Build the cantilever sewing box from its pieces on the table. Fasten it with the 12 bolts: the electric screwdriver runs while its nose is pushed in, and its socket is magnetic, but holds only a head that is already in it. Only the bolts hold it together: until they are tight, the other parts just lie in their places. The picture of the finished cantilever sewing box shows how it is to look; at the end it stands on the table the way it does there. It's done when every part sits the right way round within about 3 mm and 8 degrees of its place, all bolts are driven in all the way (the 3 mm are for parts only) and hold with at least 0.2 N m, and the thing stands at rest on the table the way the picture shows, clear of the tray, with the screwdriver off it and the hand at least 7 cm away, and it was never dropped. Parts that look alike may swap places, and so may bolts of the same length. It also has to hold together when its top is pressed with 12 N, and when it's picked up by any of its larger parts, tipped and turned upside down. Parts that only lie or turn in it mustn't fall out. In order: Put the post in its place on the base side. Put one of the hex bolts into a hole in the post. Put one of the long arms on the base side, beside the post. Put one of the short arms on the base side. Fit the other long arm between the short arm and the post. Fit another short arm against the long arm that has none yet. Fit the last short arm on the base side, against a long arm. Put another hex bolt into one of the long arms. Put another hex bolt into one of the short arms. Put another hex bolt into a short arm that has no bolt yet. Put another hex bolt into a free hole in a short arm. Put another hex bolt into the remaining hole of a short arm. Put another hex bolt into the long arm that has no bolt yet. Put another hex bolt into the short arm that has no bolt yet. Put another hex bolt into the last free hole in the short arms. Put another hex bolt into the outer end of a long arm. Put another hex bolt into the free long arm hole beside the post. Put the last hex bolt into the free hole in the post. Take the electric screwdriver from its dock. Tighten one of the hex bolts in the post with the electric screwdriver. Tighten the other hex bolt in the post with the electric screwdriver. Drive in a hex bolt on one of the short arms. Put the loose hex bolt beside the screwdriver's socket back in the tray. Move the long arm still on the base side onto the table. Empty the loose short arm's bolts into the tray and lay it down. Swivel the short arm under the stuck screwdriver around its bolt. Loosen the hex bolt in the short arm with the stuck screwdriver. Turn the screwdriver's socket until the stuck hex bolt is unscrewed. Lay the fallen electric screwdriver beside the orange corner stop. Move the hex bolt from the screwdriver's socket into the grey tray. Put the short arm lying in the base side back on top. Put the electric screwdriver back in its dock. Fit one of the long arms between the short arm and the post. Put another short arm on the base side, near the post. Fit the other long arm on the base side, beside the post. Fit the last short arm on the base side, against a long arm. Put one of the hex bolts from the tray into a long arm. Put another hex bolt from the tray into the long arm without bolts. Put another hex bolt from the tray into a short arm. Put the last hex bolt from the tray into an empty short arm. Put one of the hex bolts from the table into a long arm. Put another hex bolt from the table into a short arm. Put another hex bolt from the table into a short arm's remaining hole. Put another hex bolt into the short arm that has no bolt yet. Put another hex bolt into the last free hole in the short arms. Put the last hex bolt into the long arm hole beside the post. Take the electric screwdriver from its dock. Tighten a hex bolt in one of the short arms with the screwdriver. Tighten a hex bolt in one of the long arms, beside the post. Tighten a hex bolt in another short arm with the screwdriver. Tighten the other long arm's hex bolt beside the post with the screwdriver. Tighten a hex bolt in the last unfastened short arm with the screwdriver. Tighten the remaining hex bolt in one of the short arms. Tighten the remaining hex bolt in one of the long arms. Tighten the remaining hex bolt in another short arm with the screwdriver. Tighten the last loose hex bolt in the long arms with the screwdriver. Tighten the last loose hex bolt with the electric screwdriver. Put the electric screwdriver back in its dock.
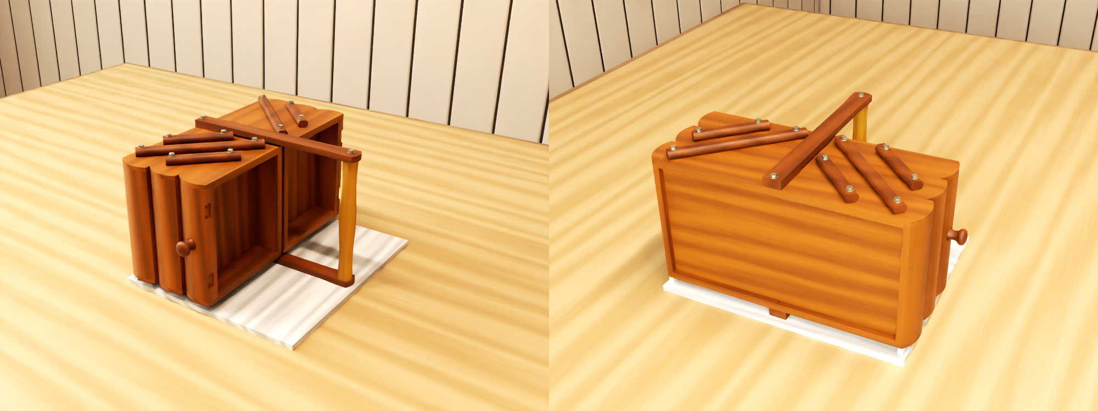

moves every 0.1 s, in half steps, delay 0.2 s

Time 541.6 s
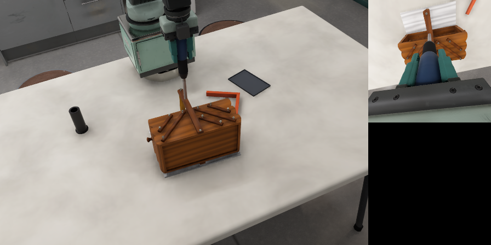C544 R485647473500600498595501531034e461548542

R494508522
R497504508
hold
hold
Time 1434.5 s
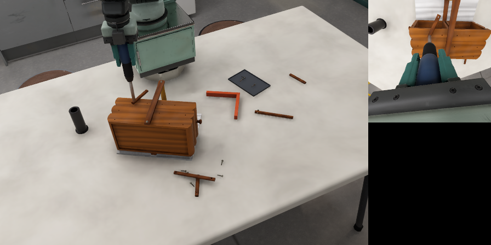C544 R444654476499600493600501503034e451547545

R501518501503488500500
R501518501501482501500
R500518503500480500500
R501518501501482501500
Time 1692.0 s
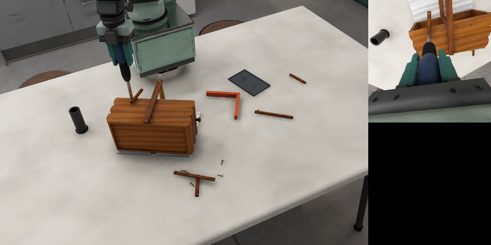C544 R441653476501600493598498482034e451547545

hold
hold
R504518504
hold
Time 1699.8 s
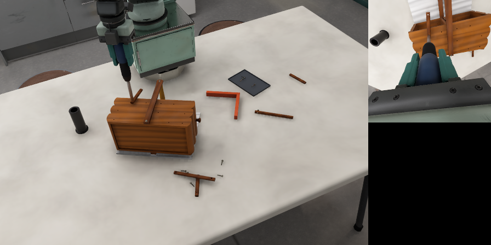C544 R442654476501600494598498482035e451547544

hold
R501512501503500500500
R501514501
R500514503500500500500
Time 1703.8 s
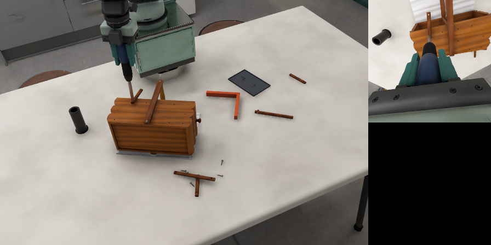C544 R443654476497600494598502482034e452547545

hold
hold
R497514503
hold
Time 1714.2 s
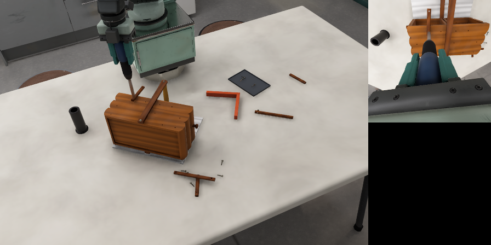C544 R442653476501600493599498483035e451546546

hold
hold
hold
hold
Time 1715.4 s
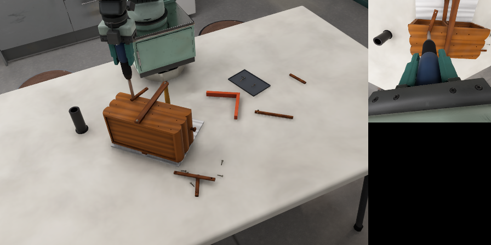C544 R442653476498600497599501483035e452547544

R506500497496500507500
R506500497496500507500
R503500497496500507500
R503500497496500507500
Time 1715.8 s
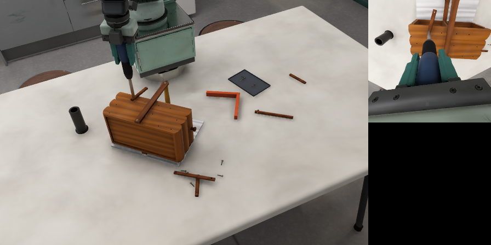C544 R443652476496600498598504482035e452547543

hold
R501502499496500501500
hold
hold
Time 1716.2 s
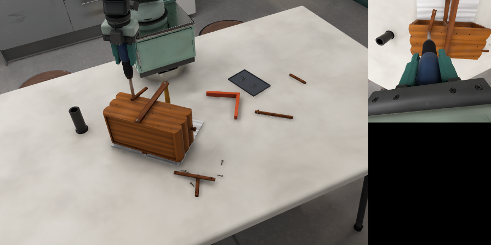C544 R443652476496600498598504482035e453547543

R504502499
hold
hold
hold
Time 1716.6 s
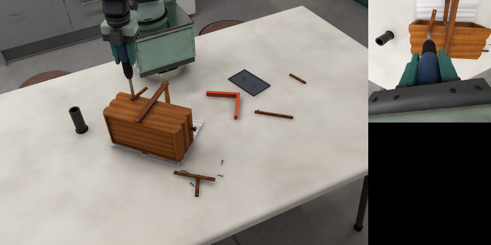C544 R443652476495600498598504482035e453547543

hold
hold
hold
hold
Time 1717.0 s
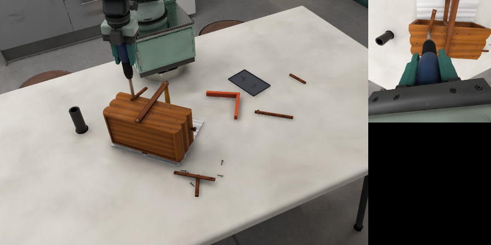C544 R443652476495600498598504482035e453547543

hold
hold
hold
hold
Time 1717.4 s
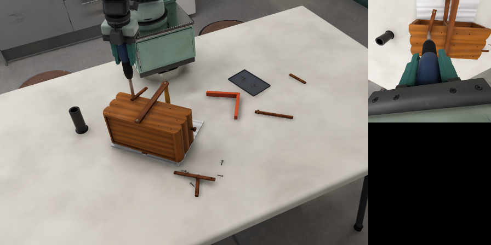C544 R443653476495600498598504482035e453547543

hold
hold
hold
hold
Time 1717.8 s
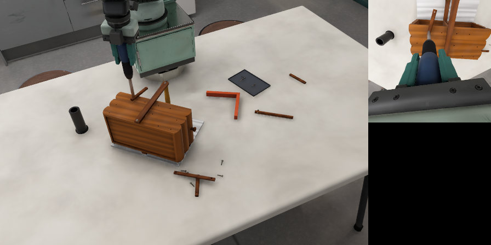C544 R443652476495600499598504482035e453547543

hold
hold
hold
hold
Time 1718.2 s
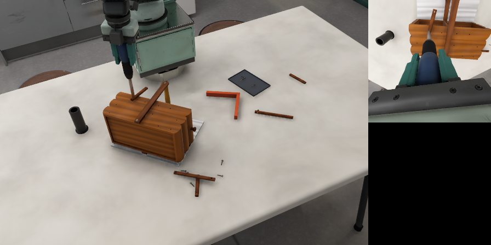C544 R443653476495600498598505482035e453547543

hold
hold
hold
hold
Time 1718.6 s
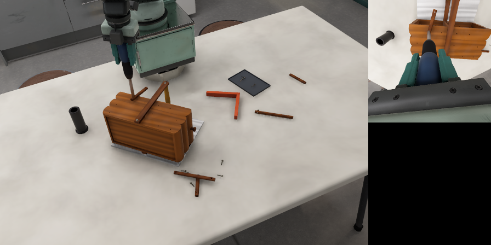C544 R443652476495600499598505482035e453547543

hold
hold
hold
hold
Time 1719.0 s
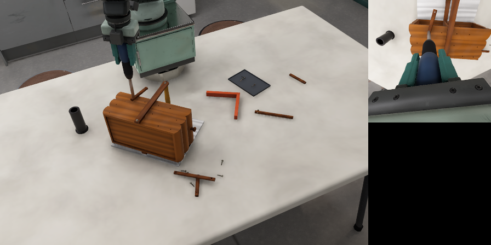C544 R443653476495600499598505482035e453547543

hold
hold
R504502499494500500523
hold
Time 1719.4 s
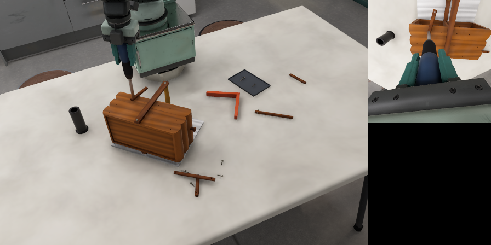C544 R443653476495600499598505482035e453547543

hold
hold
hold
hold
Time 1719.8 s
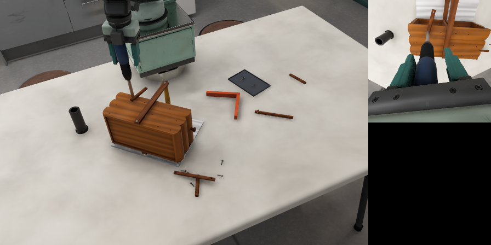C544 R444653476495600497598505482057e453547544

R500490500
R500476500
R500462500
R500454500
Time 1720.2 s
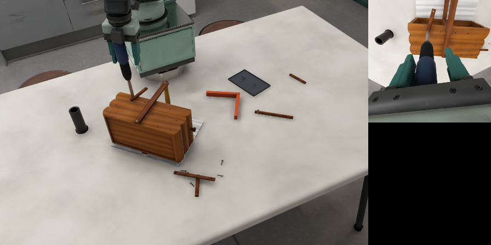C544 R444650476495600497598504482057e453546545

R503452500
R503452500
R503452500
R503452500
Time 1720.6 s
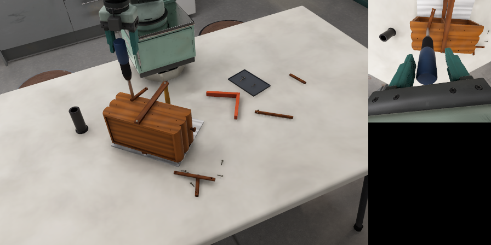C544 R444640476495600496598504482057e452545551

R503458500
R501468501
R500480500
R500490500
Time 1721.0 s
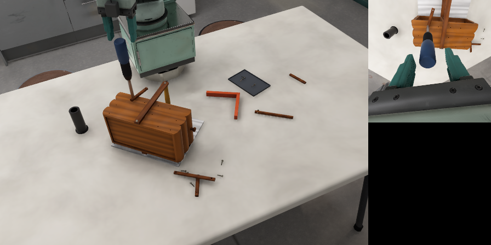C544 R445631476495600496598504482057e451544555

hold
hold
hold
hold
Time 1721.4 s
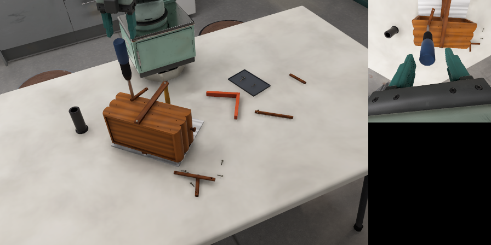C544 R445630476495600497598504482057e451544555

hold
hold
hold
hold
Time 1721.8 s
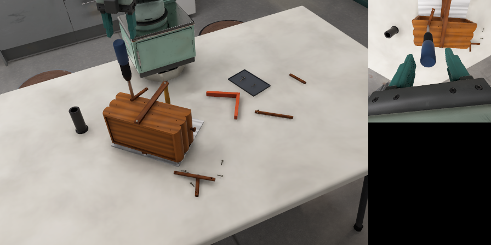C544 R445630476495600497598504482057e451544555

hold
hold
hold
hold
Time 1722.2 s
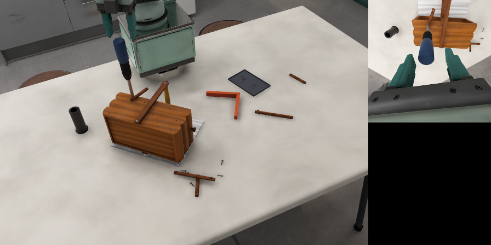C544 R445630476495600497598504482057e451544555

hold
hold
hold
hold
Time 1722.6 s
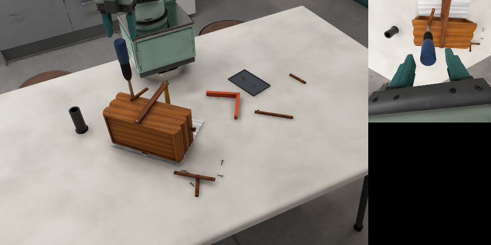C544 R445630476495600497598504482057e451544555

hold
hold
hold
hold
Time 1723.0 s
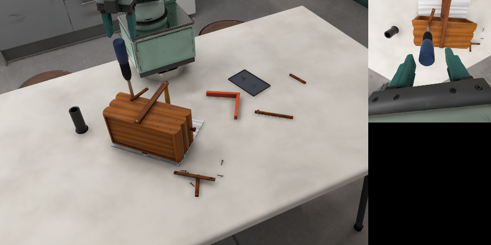C544 R445630476495600497598504482057e451544555

hold
hold
hold
hold
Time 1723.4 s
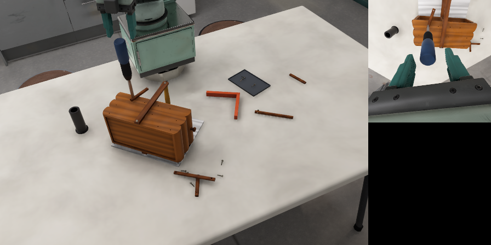C544 R445630476495600497598504482057e451544555

hold
hold
hold
hold
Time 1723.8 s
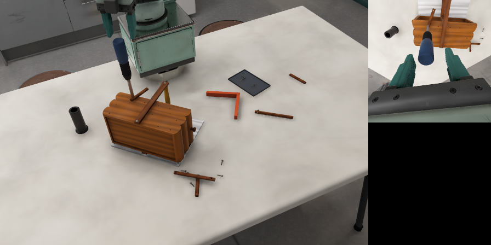C544 R445630476495600497598504482057e451544555

hold
hold
hold
R493498501500494500467
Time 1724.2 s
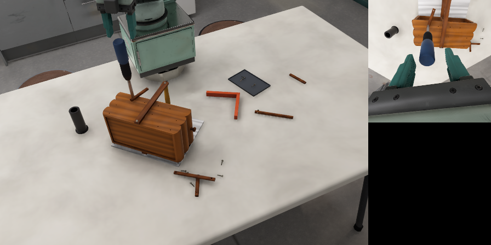C544 R445630476495600497598504482057e451544555

R479494506499484499500
R463488513499474499500
R450484517497462497500
R440482521497454497500
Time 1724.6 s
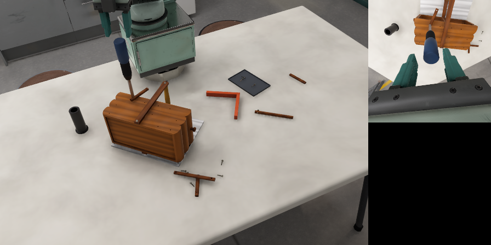C544 R440628477496600495600504493035e450544557

R434480520497452497500
R437484521497452497500
R441492519496452496500
R451506515495454494500
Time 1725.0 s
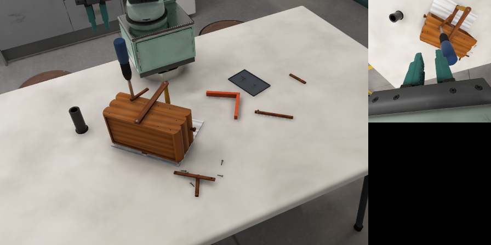C544 R427624482501600492596501529024e448544562

R463528510492454491500
R479550506490456490500
R489564505488456487500
R494568503486456485500
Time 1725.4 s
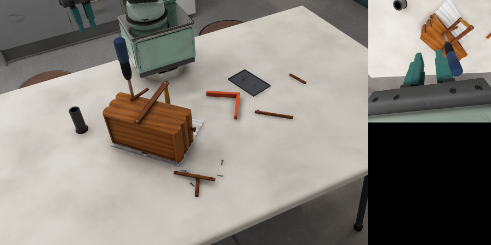C544 R418630484511599488580498560024e446544559

R494568503486456485500
R494570503486454485500
R494570503486456485500
R498570504488460484500
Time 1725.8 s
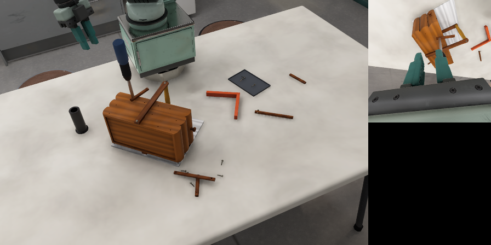C544 R417645484527595485555497583024e443546548

R506570500488466484500
R516568496488474484500
R527566494491486481500
R534562490492494480500
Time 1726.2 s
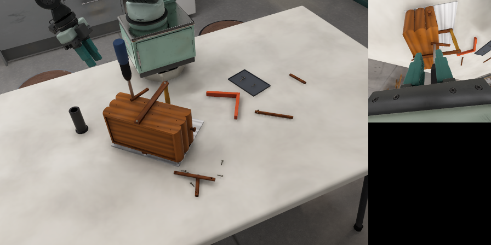C544 R418661485542589485532500595024e436552534

R539562489492498480500
R539558489492500480500
R537556487494500481500
R537552487495500483500
